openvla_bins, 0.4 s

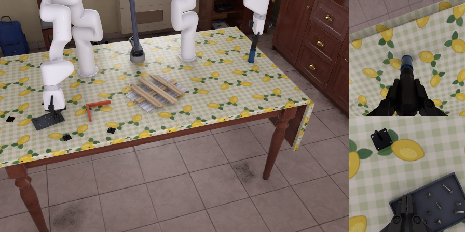R -608 3 1771, 2 92 38, -99 8 -14, 2. L 516 -497 2187, -3 76 65, 2 65 -76, 31. Camera 1961, 3 -76 -65

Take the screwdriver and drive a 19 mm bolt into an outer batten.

129 122 123 128 128 128 0 129 122 124 128 128 128 0
